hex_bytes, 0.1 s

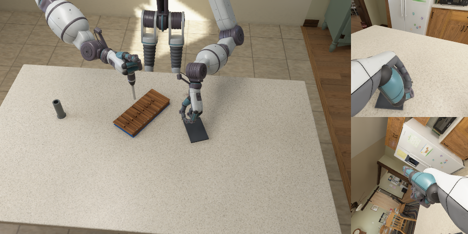R -101 869 1000, 99 -3 13, 13 4 -99, 0, tips 85 117 98, 32 44 79, 7 42 72. L 53 1291 1037, -48 85 -21, -55 -11 83, 0, tips 24 -48 133, 28 -65 136, 9 -54 86. Base. Camera 1376, 1 77 63, 100 -1 0

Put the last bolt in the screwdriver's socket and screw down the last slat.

800800800800800800FFF8008008008008008008008008008968308167B18C182AFFF800800800800800800800800800800800800
